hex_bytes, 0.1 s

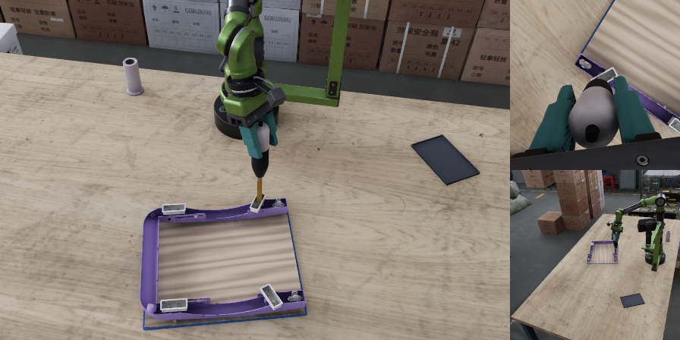R 16 746 803, 22 96 -19, -66 0 -75, 38. Camera 961, 0 71 70, 100 0 0

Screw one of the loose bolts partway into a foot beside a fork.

8017F88018347FE74EFEA
